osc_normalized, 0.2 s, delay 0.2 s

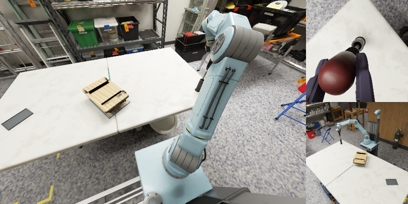R 460 -415 304, -22 -39 -89, -87 49 0, 34. Base. Camera 11 159 633, 59 -21 -78, -34 -94 0

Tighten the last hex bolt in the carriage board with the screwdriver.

[0.010, 0.080, 0.090, 0.011, -0.016, -0.052, 0.31, 0.000, 0.000, 0.000]
